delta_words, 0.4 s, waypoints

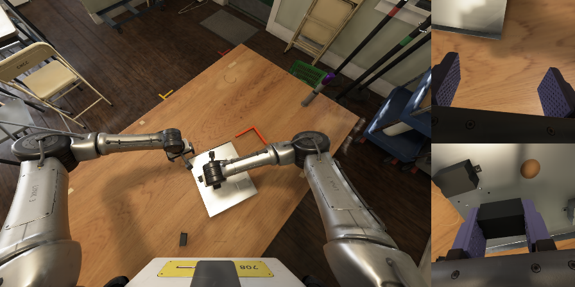R -5 698 86, 1 100 -1, 96 0 29, 44. L -164 679 208, 0 100 0, -92 0 -40, 94. Base. Head 0 69. Camera 777, 0 93 36, 100 0 0

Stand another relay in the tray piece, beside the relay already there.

R left 40 down 13 near 21 ccw 7 close 10 L right 0 tipaway 0 B500500500
